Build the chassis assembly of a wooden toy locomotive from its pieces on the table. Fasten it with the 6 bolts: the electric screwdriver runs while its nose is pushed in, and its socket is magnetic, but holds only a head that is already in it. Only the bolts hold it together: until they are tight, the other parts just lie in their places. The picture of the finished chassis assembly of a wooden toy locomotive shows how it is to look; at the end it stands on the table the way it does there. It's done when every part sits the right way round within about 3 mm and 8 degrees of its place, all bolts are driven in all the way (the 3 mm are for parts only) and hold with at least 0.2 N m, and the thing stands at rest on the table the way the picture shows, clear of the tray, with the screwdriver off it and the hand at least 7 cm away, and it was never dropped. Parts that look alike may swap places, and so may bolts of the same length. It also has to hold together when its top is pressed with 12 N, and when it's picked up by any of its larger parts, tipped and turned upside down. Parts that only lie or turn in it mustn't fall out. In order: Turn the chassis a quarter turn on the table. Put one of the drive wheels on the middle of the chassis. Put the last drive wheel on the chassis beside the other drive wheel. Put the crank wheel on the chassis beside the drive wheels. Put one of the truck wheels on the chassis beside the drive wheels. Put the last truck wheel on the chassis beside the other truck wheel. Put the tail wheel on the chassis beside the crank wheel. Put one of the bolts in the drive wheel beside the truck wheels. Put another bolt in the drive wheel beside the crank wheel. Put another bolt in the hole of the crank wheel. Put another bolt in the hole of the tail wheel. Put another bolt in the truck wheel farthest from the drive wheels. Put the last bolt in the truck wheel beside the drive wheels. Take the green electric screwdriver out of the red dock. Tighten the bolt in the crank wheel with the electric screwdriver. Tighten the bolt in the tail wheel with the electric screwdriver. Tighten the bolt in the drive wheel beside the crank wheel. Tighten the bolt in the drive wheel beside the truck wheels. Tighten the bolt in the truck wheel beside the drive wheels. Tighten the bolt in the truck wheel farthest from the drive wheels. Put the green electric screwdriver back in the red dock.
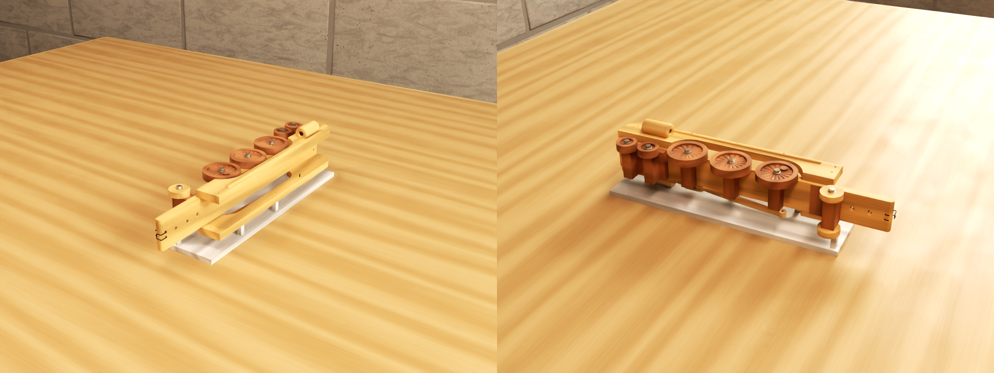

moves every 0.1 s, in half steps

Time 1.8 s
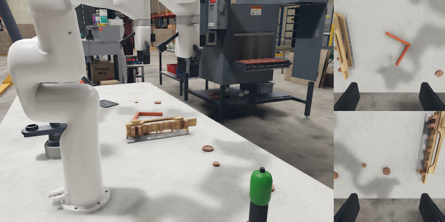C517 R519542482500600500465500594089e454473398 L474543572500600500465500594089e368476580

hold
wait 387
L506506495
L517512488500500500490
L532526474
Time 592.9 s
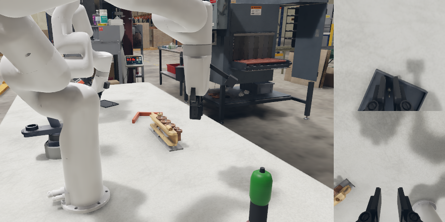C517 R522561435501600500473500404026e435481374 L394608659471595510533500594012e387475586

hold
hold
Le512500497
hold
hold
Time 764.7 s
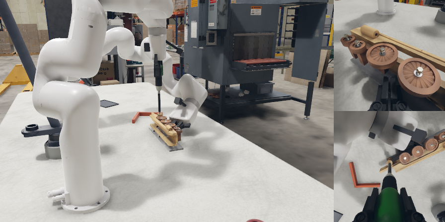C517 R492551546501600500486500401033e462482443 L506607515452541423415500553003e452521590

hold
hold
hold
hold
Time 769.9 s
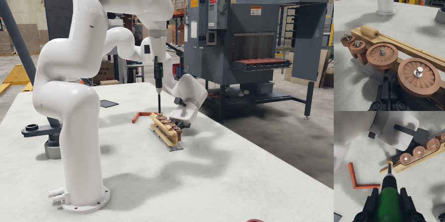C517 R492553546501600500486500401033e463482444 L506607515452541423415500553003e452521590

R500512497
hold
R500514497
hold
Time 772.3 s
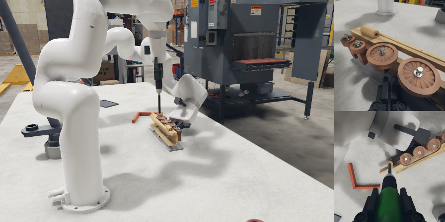C517 R492554546501600499486499401033e463483444 L506607515452541423415500553003e452521590

R500514497
hold
hold
hold
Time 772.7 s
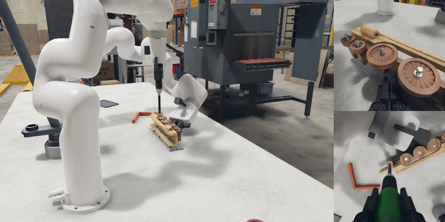C517 R492554546501600499486499401033e463483444 L506607515452541423415500553003e452521590

hold
hold
R500514497
hold
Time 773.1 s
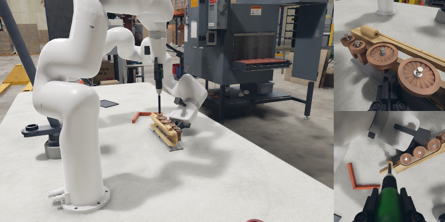C517 R492554546501600499486499401033e463483444 L506607515452541423415500553003e452521590

hold
hold
hold
hold
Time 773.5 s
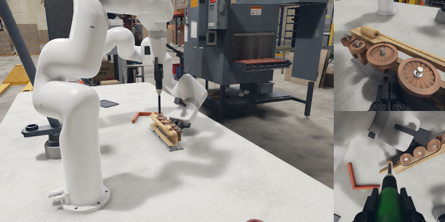C517 R492554546501600499487499401033e463483444 L506607515452541423415500553003e452521590

hold
hold
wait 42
R500512497
R500510497
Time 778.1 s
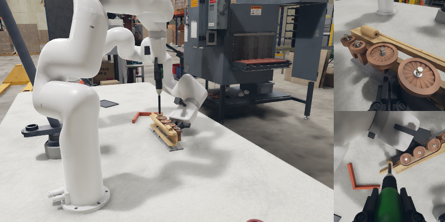C517 R492554546501600499486499401033e463483444 L506607515452541423415500553003e452521590

R500504497
R500496497
R500486497
R501474496
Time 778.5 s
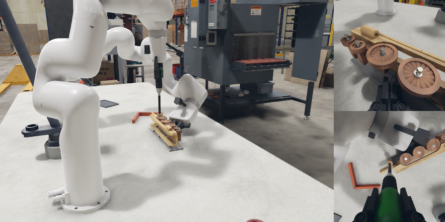C517 R492553546501600500486500401033e463482444 L506607515452541423415500553003e452521590

R501460488
R505454479
R507470463
R514484448
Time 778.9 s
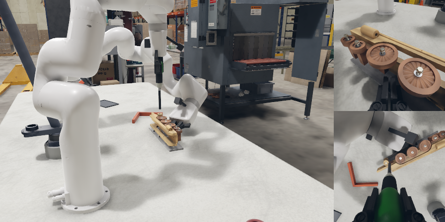C517 R493547541501600498486498401033e462480441 L506607515452541423415500553003e452521590

R516492438
R516496432
R517498430
R515496436
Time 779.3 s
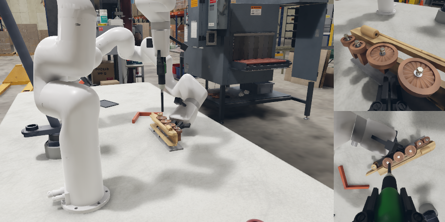C517 R496546528501600499486499401033e457475430 L506607515452541423415500553003e452521590

R513498445500500500500
R507498463
R504498481
R502498494
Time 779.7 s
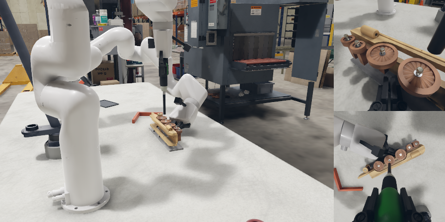C517 R498546520501600499486499401033e454473423 L506607515452541423415500553003e452521590

hold
hold
hold
R500498500
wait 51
R500500500500496500500
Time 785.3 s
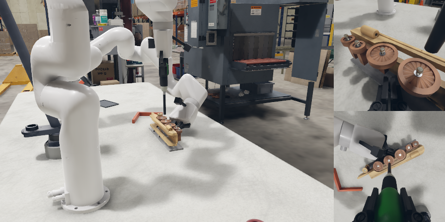C517 R498546519501600499486499401033e454473423 L506607515452541423415500553003e452521590

R502500501500492500500
R503504500500484500500
R503506500502478501500
R503508500502472501500
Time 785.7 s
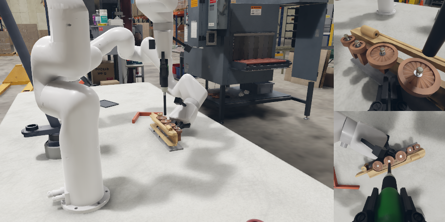C517 R499547519501600499497499400033e454473423 L506607515452541423415500553003e452521590

R504508498502470501500
R504510498500470500500
R504510498501474498500
R503508500501478498500
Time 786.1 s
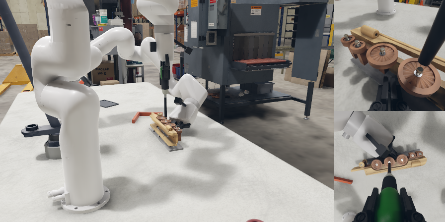C517 R499549519501600500518500402033e454473423 L506607515452541423415500553003e452521590

R501508498502486501500
R500506500
hold
R500500500
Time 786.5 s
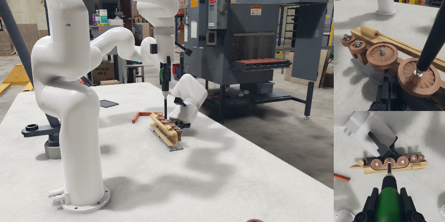C517 R500550519500600501524501403033e454473423 L506607515452541423415500553003e452521590

hold
hold
hold
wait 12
R501498498
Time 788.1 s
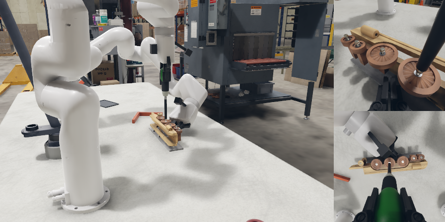C517 R500551519500600501524501403033e454473423 L506607515452541423415500553003e452521590

hold
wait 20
R500500500
hold
R500502500
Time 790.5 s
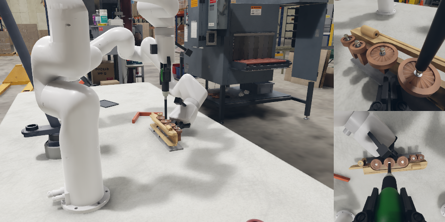C517 R500551519500600501524501403033e454473423 L506607515452541423415500553003e452521590

hold
R500502500
hold
R500502500
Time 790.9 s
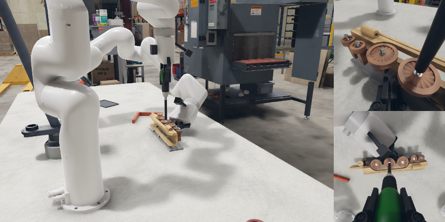C517 R500551519500600501524501403033e454473423 L506607515452541423415500553003e452521590

hold
R500502500
hold
hold
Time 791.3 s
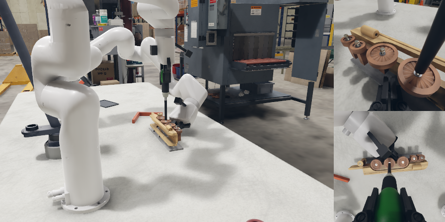C517 R500552519500600501524501403033e454473423 L506607515452541423415500553003e452521590

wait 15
R500502500
R500504500
R500508500
R500510500
R501512498
hold
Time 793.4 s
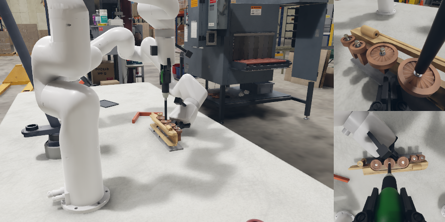C517 R500552519500600501524501403033e454473423 L506607515452541423415500553003e452521590

R501512498
R500512500498500499500
R498512499
R500512497
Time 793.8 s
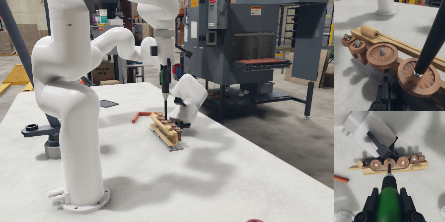C517 R500552519500600500524500403033e454474424 L506607515452541423415500553003e452521590

R500512497499500502500
hold
R500514497
hold
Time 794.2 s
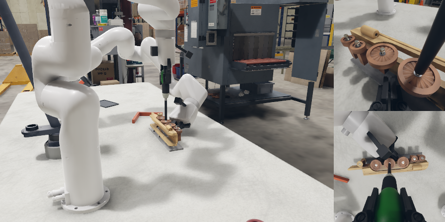C517 R500553519500600500524500403033e454474424 L506607515452541423415500553003e452521590

hold
hold
R498514496
hold
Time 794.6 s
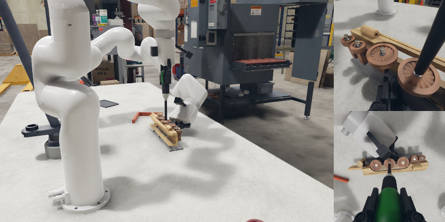C517 R500553519500600500524501403033e454474424 L506607515452541423415500553003e452521590

hold
R500514497497500500500
hold
hold
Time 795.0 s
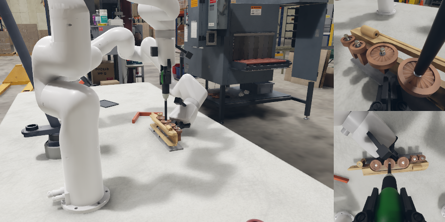C517 R500553519500600500524500403033e454474424 L506607515452541423415500553003e452521590

R498514496
hold
hold
R500514497
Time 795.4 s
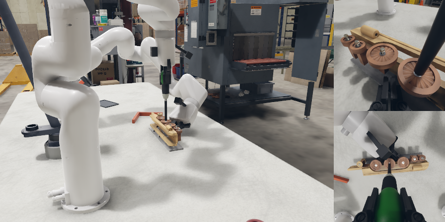C517 R500553519500600500524500403033e454474424 L506607515452541423415500553003e452521590

hold
hold
R498514496
hold
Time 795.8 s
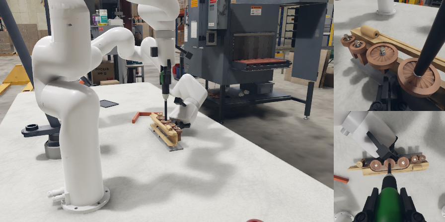C517 R500553519500600500524500403033e455474424 L506607515452541423415500553003e452521590

hold
hold
hold
hold
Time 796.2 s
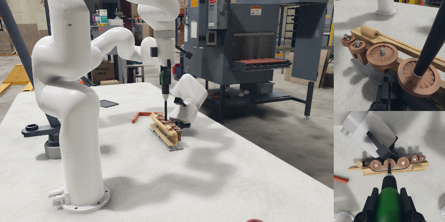C517 R500553519500600500524500403033e454474424 L506607515452541423415500553003e452521590

R500514497
hold
hold
R498514496
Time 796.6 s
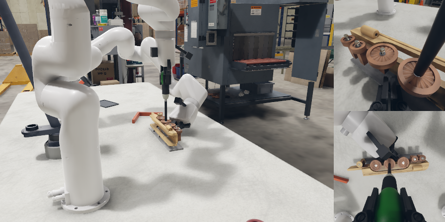C517 R500554519500600500524500403033e455474424 L506607515452541423415500553003e452521590

hold
hold
hold
R500514497
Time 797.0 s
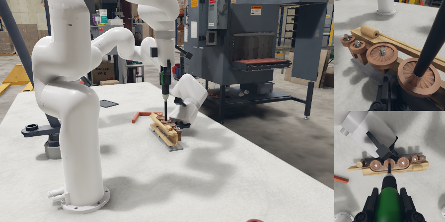C517 R500554519500600500524500403033e454474424 L506607515452541423415500553003e452521590

hold
hold
R498514496
hold
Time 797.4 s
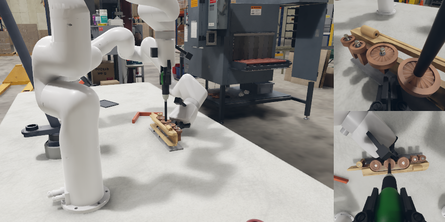C517 R500554519500600500524500403033e455474424 L506607515452541423415500553003e452521590

hold
hold
R501516496
R500516497499500502500
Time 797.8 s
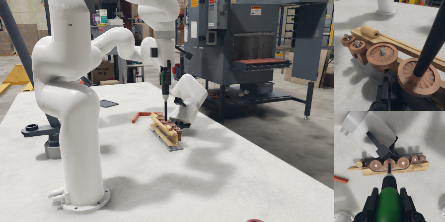C517 R500554519500600500525500403033e455474424 L506607515452541423415500553003e452521590

hold
R498514496
hold
hold
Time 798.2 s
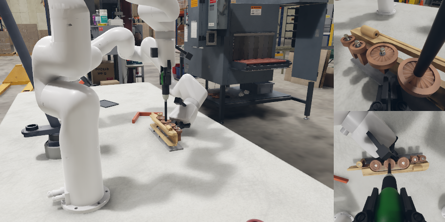C517 R500554519500600500525500403033e455474424 L506607515452541423415500553003e452521590

hold
hold
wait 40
R498512496
R498508496
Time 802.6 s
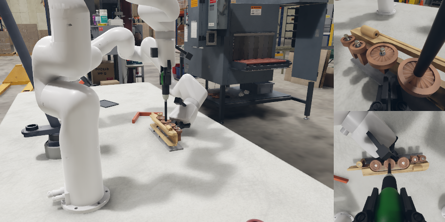C517 R500554519500600500525500403033e455474424 L506607515452541423415500553003e452521590

R498502496
R498494496
R499480494
R500468493
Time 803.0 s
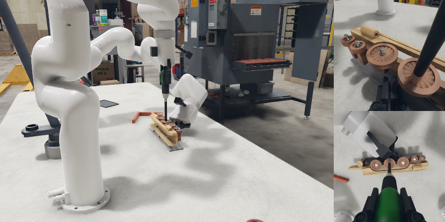C517 R500553519500600501525501403033e454473423 L506607515452541423415500553003e452521590

R506458482
R510468470
R515480456
R513492452
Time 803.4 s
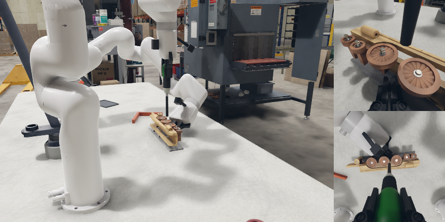C517 R501546513499600500525500403033e451473419 L506607515452541423415500553003e452521590

R511496461
R506498475
R501498488
hold
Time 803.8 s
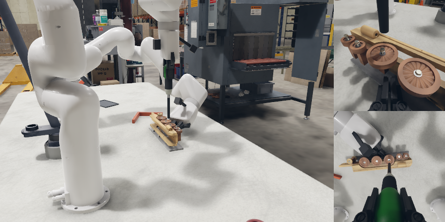C517 R503546507499600500525500403033e449472416 L506607515452541423415500553003e452521590

hold
hold
R500500500
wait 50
R500498500500502500500
R500498500500506500500
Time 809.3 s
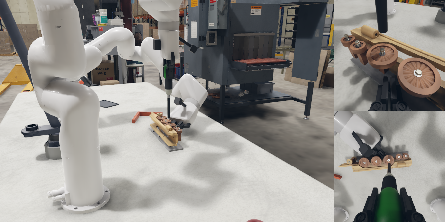C517 R503546507499600500524500403033e449472416 L506607515452541423415500553003e452521590

R500500500500512500500
R502502501500520500500
R502504501500526500500
R502504501500528500500
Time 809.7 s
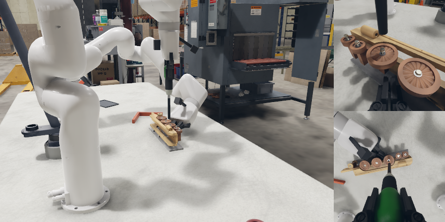C517 R503547507499600500511500401033e449472416 L506607515452541423415500553003e452521590

R502504501501530498500
R502504501501530498500
R502504501500532500500
R502502501500530500500
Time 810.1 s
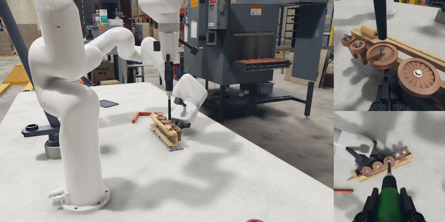C517 R503548507500600500492500400033e449472416 L506607515452541423415500553003e452521590

R502504501498530499500
R500504500498530499500
R500504500500530500500
R502504501501528498500
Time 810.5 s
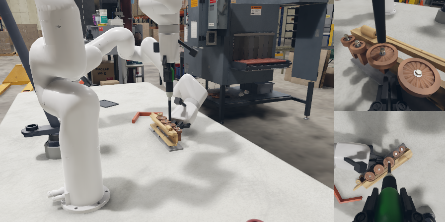C517 R504549507500600499467500406033e449472416 L506607515452541423415500553003e452521590

R502504501501520498500
R500506500500512500500
R501506498500506500500
R500504500
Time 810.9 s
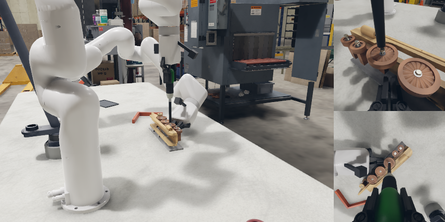C517 R504550507501600500457500410033e449472417 L506607515452541423415500553003e452521590

hold
hold
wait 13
R499498502
hold
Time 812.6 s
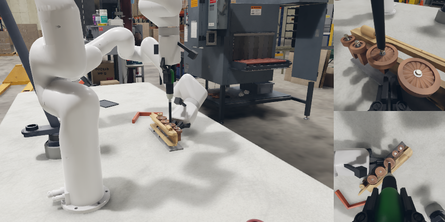C517 R504551507501600500457500410033e449472417 L506607515452541423415500553003e452521590

hold
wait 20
R500500500
R500502500
hold
